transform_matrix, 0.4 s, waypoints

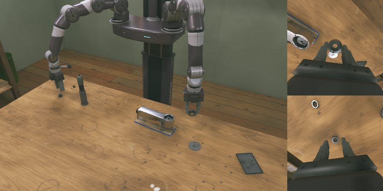R 487 -395 62, -1 1 -100, 28 96 0, 42. L 384 461 122, 2 6 -100, -41 91 4, 45. Base. Camera 1322 709 861, -72 -41 -56, -49 87 -1
right matrix: -0.959 0.285 -0.008 0.487 0.285 0.959 0.007 -0.395 0.010 0.005 -1.000 0.062; gripper: 0.042
left matrix: -0.912 -0.410 0.023 0.384 -0.408 0.911 0.058 0.461 -0.045 0.043 -0.998 0.122; gripper: 0.045
base: 0.000 0.000 0.000

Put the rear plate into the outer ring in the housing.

right matrix: -0.959 0.285 0.002 0.494 0.285 0.959 0.001 -0.401 -0.002 0.001 -1.000 0.035
left matrix: -0.961 0.277 0.017 0.408 0.278 0.960 0.029 0.425 -0.008 0.033 -0.999 0.144; gripper: 0.035
base: 0.000 -0.001 0.000
